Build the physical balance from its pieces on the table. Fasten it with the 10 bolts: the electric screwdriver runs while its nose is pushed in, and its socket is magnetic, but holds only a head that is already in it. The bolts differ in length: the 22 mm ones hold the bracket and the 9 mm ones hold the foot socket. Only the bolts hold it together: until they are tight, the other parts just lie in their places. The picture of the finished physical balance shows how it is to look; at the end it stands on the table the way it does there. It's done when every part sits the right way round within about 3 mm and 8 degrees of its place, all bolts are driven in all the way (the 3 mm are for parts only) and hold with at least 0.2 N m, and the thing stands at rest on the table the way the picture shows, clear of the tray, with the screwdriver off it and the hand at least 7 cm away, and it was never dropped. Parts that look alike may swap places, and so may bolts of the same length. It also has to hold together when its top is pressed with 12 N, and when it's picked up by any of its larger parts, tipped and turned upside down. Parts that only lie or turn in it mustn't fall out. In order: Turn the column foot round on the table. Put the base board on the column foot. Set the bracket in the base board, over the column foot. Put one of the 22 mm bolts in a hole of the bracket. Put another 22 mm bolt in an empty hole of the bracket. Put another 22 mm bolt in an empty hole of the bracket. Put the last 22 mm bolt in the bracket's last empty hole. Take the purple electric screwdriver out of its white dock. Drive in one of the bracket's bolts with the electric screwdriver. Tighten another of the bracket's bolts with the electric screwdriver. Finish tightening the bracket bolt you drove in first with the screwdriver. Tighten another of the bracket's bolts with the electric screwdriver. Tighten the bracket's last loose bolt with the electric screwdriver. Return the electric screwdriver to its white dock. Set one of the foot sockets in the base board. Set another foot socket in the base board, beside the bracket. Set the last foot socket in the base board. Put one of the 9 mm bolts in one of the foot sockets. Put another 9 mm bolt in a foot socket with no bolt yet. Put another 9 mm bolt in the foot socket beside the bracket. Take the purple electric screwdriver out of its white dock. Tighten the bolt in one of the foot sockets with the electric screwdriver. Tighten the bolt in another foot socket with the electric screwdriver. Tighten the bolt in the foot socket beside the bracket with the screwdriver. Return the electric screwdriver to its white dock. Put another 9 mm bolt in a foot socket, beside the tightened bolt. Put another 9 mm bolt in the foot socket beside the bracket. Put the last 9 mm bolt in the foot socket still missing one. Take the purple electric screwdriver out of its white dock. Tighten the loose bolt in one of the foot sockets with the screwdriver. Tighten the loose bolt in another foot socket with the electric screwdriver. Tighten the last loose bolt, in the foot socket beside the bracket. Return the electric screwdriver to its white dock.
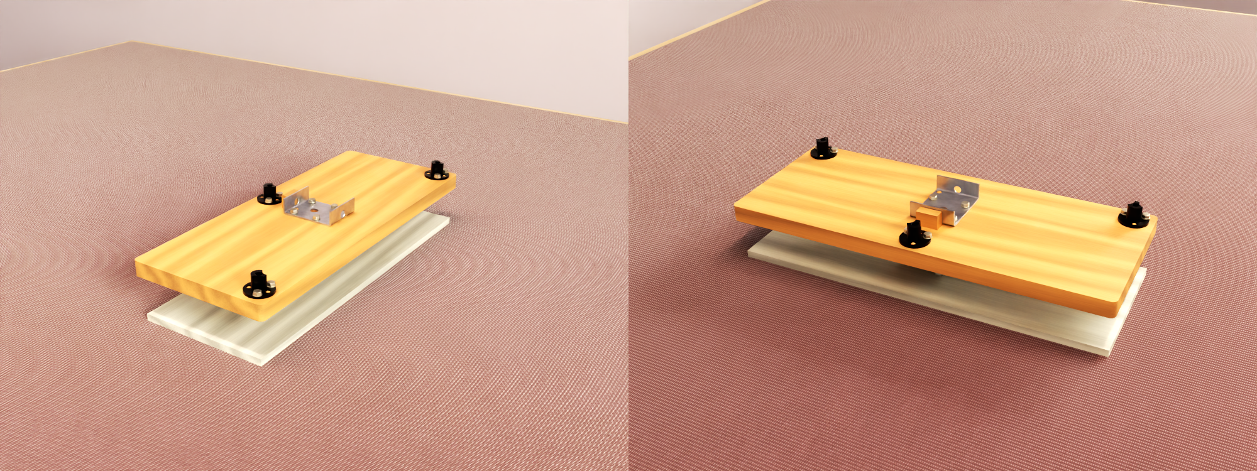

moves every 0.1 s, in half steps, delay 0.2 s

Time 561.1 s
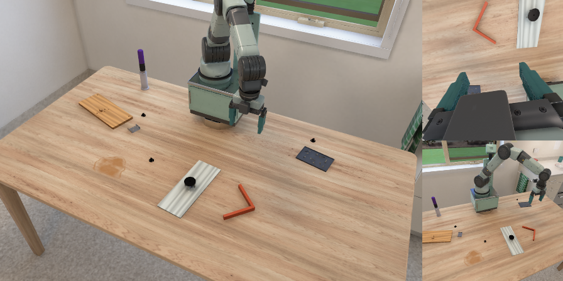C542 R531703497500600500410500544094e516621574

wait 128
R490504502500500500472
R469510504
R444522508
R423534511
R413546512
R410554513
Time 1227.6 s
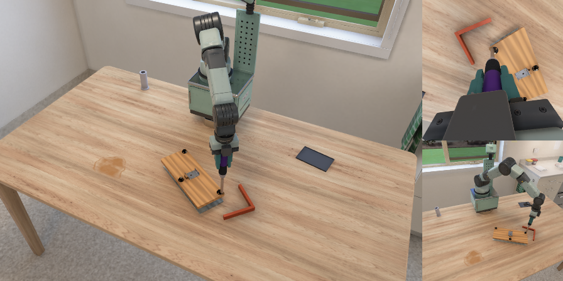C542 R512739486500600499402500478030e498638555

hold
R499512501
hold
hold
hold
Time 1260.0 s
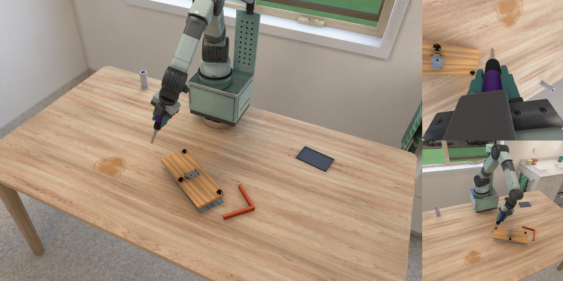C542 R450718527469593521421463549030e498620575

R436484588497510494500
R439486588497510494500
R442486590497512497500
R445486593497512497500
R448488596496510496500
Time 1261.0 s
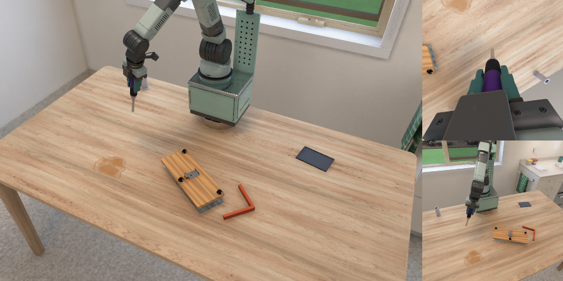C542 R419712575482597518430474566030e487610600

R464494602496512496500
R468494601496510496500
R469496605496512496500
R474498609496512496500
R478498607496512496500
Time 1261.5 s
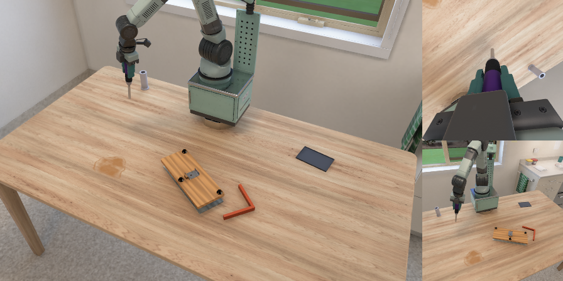C542 R410711601487598515436481574030e483608608

R479498609494512495500
R483500604493512496500
R486502607494512497500
R491504608497510497500
R492504607496510496500
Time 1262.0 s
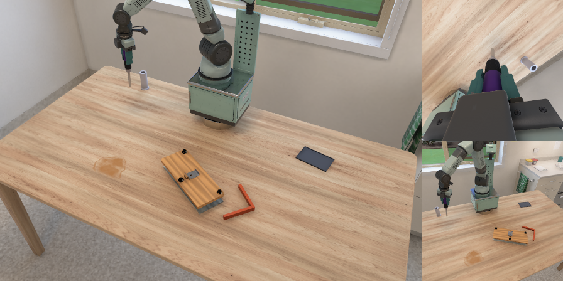C542 R404712629493599510444488582030e477609615

R495506609494512497500
R498506609494512497500
R502508607494510497500
R506510606494510497500
R509512609496510499500
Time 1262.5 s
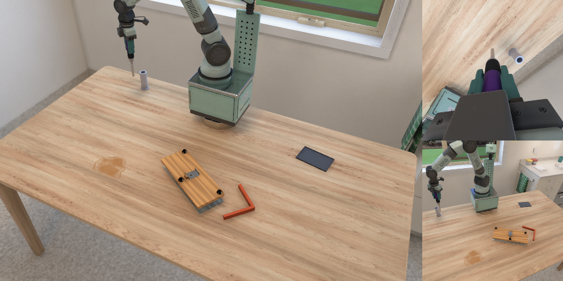C542 R403713657497600505452494587030e468612623

R512514606497510497500
R516520598497510497500
R517524588496508499500
R513526566497506500500
R506522538
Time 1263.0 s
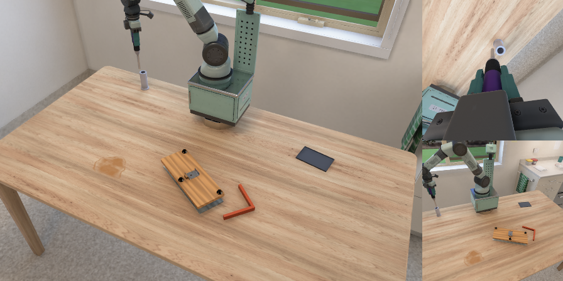C542 R406718685499600501460499592030e458617635

R504512517
R502502504
R500498500499500499500
hold
hold
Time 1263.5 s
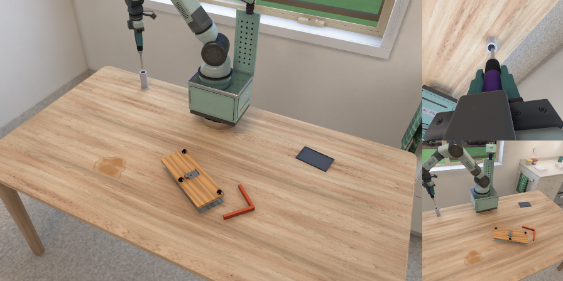C542 R407722692499600500462499592030e454620641

hold
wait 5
R499516499
R499540499
R499562499e469526507
R500572500
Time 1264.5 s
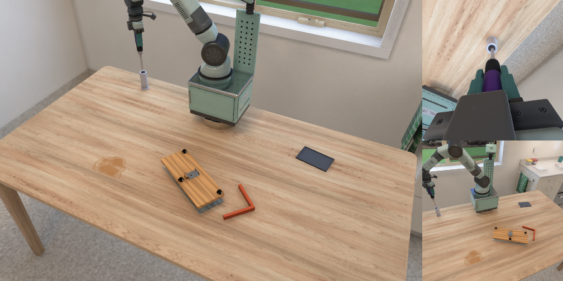C542 R407724692499600500462500592030e454621641

R500580500
R501576501
R501566499
R500546497
R500524500
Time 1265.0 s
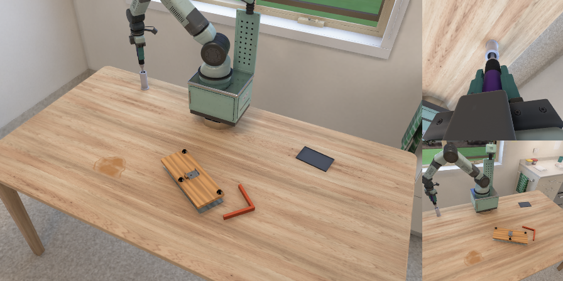C542 R407744692500600500462500592030e445629645

R500508500
hold
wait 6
R500500500
R500502500
R500504500
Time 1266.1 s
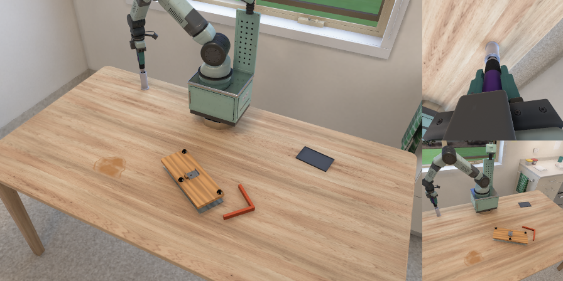C542 R407749692500600500462500592030e442632647

R501504501
hold
R500504500
R500506500
R500506500
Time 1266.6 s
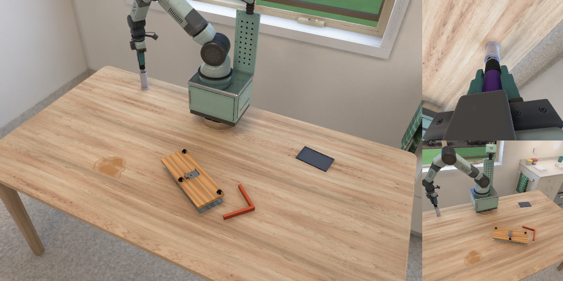C542 R407750692500600500462500592030e442633647

R500508500
hold
R500502500
hold
hold
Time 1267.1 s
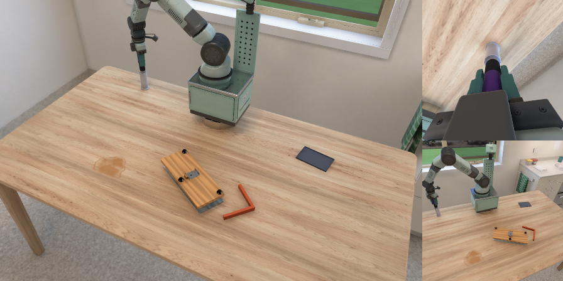C542 R407752691500600500462500592030e441634648

hold
hold
hold
hold
R499500501500500500532
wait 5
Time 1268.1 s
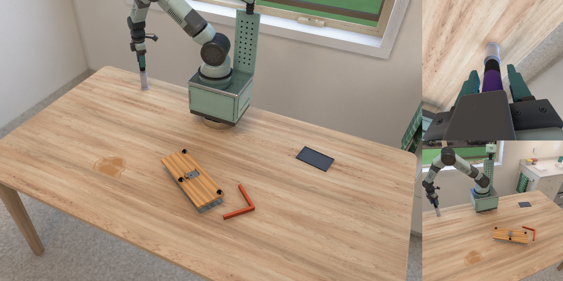C542 R407752692500600500462500592060e441634648

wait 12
R500496500
R500482500
R500462500
R500436500
R499418499
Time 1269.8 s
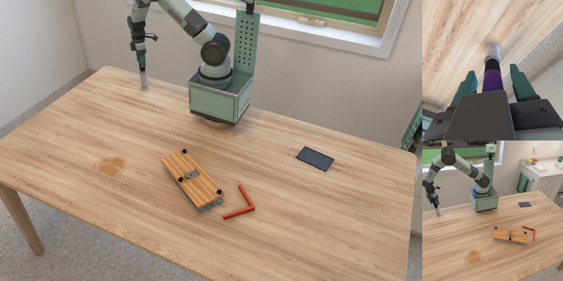C542 R407751692500600499462500592062e441633647

R499410499
R500414500
R500432500500500500500
R500456500
R500480500
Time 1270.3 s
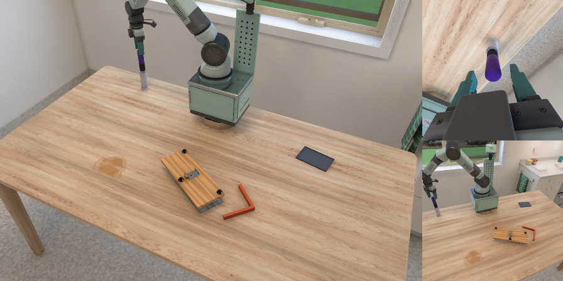C542 R407731691500600500462500592062e450624642

hold
hold
hold
hold
hold
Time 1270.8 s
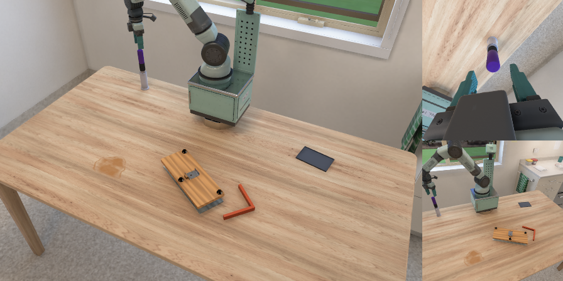C542 R407725691500600500462500592062e453622641

hold
hold
hold
hold
hold
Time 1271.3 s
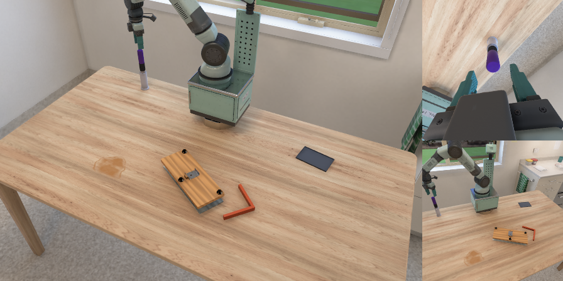C542 R407725691500600500462500592062e453622641

done
